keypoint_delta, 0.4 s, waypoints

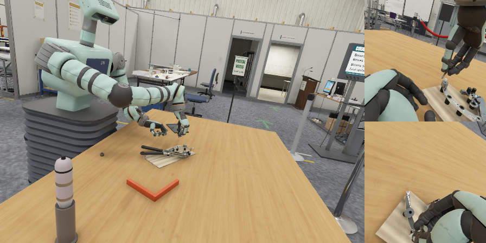R 38 363 947, -17 96 24, 63 29 -72, 0, tips 13 34 103, 19 47 105, 5 45 104. L -49 396 961, 47 50 -72, -84 0 -55, 5, tips 15 -27 90, 15 -52 91, 5 -37 62. Base. Camera 449, 4 30 95, 99 -14 0

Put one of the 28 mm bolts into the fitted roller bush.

R512508517530515450533505451t500500500i500499500m500501500 L500500500504500503496500498t500500500i500500500m500500500 B500500500
